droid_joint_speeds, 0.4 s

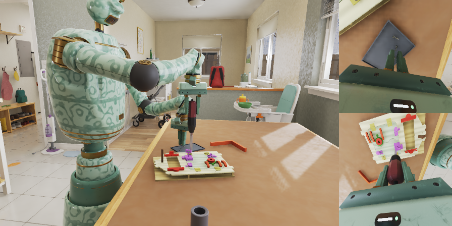R joints 81 21 -72 92 121 -128 7, 493 -77 229, 0 0 -100, -96 -26 0, 34. L joints 30 3 -35 91 69 -138 155, 439 80 34, 0 0 -100, -91 41 0, 8. Torso joints 338. Base. Camera 536 -992 410, -15 97 -20, 99 15 0

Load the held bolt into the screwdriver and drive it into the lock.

[0.00, 0.00, 0.00, 0.00, 0.00, 0.00, 0.00, 0.78, 0.00, 0.01, -0.01, -0.02, -0.03, 0.06, -0.04, 0.92, 0.000, 0.000, 0.000, 0.000]
